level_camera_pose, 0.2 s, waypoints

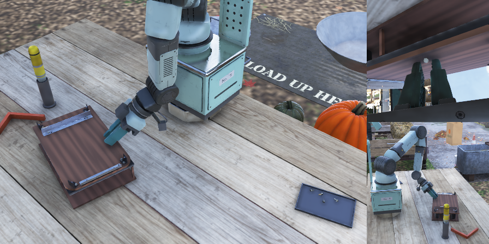R -223 776 823, -71 69 -17, 23 0 -97, 14. Camera 871, -1 66 75, 100 1 0
R444694456429569483523500403014

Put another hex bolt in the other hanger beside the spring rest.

R445694456416551481523500403014
